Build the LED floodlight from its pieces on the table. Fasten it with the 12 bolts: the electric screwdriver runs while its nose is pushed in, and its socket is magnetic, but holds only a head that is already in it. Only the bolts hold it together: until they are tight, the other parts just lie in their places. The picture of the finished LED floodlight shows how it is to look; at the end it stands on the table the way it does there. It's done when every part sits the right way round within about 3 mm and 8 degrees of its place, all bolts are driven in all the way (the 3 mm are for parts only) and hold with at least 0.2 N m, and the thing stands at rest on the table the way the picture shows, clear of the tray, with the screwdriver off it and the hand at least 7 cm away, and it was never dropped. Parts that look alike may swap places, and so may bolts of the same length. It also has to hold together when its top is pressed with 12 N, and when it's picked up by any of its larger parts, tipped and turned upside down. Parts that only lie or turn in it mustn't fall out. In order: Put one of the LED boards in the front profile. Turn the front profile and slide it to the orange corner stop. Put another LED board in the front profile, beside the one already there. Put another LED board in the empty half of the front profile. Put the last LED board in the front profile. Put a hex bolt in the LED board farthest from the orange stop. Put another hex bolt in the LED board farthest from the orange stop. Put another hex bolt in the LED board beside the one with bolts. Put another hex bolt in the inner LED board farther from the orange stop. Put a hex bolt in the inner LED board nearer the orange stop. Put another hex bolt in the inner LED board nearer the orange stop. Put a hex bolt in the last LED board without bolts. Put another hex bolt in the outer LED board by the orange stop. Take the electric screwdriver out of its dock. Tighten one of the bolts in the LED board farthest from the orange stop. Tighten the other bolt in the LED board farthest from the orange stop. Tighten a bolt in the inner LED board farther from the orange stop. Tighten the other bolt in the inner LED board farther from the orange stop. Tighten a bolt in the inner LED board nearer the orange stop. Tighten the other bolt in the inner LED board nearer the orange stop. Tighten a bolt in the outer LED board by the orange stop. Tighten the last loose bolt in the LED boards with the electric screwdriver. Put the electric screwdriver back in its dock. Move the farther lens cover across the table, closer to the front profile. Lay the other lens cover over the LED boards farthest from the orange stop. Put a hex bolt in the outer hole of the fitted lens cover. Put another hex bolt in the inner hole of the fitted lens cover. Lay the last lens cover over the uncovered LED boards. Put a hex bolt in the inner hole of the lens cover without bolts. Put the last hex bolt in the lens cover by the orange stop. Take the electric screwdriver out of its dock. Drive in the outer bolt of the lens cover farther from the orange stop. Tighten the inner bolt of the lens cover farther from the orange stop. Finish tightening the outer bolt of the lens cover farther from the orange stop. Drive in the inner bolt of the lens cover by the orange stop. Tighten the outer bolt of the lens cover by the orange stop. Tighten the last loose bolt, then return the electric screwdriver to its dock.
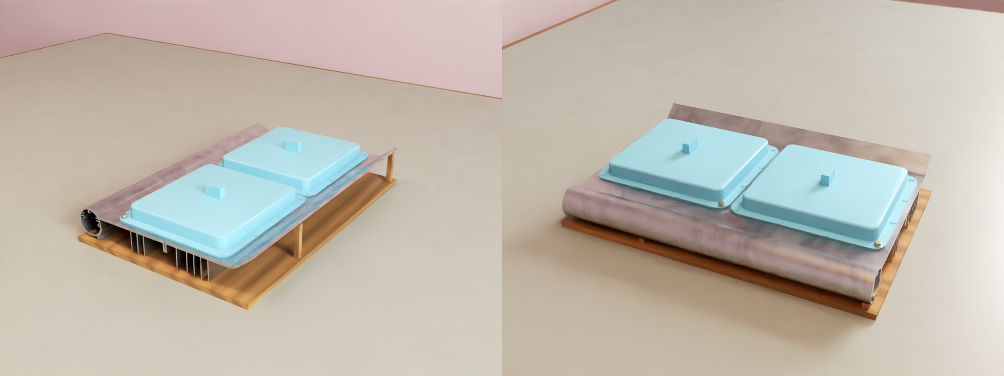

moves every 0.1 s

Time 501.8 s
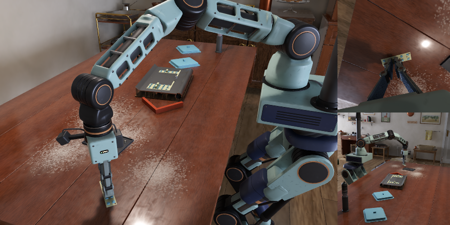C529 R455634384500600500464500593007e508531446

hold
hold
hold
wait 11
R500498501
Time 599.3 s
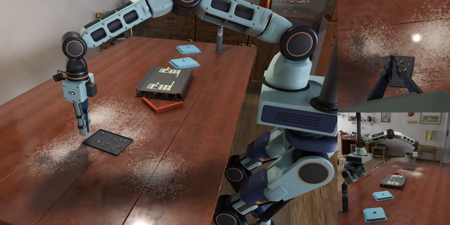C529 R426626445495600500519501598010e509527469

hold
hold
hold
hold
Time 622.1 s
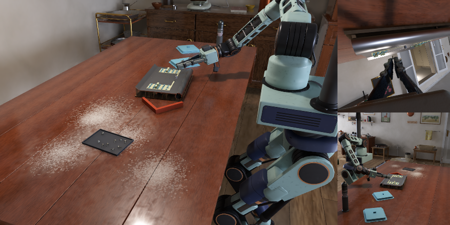C529 R514620579406528483518500402006e621539545

R494508514
R496507509
R498506504
R500505501
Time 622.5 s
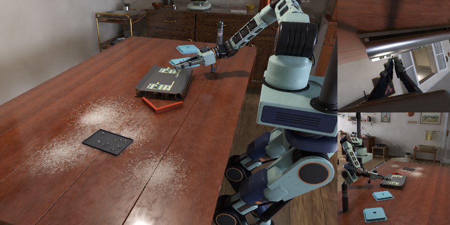C529 R511623584405528483518500402006e618543547

R500504501
hold
hold
hold
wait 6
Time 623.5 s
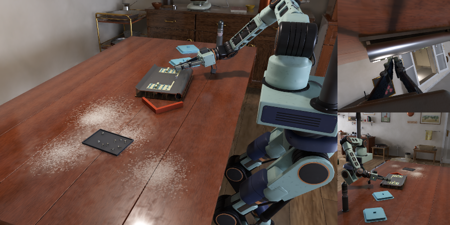C529 R511624584405528483517500401006e617544547

R500501499500499500500
R501501499500498500500
hold
hold
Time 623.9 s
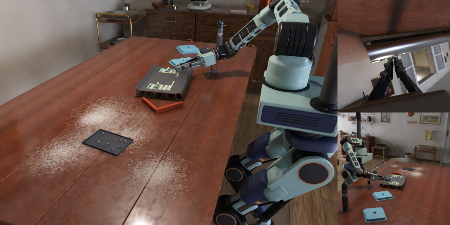C529 R512624584406528482519500402006e617544547

hold
hold
hold
hold
hold
hold
hold
hold
R499500500
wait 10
R500502500
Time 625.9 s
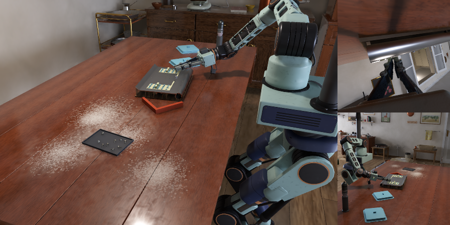C529 R511624584406528482519500402006e617544547

R500504500
R500505500e501507500
R500504500
hold
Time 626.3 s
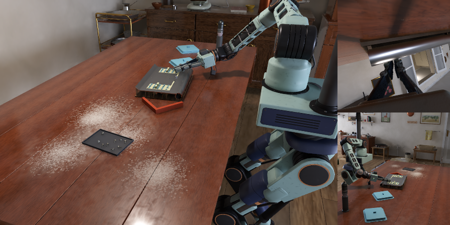C529 R511626584406528482519500402006e617546547

hold
hold
hold
hold
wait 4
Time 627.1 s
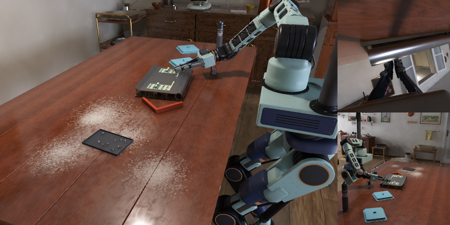C529 R511626584406528482519500402006e617546547

hold
hold
hold
hold
hold
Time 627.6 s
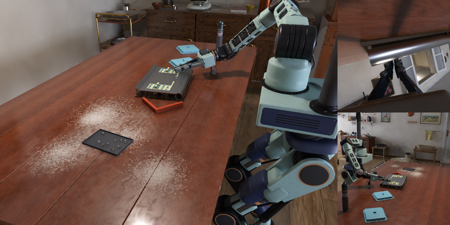C529 R511626584406528482519500402006e617546547

hold
hold
hold
hold
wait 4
